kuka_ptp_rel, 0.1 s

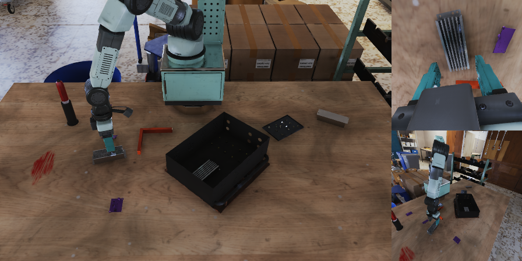R joints 25 50 -18 113 36 23 3, 338 -308 79, 0 0 -100, -96 -27 0, 62. Camera 1176 1 897, -74 1 -67, 1 100 0

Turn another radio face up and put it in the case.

PTP_REL {A1 0.97, A2 1.58, A3 0.76, A4 -1.05, A5 0.26, A6 -0.71, A7 -0.52}
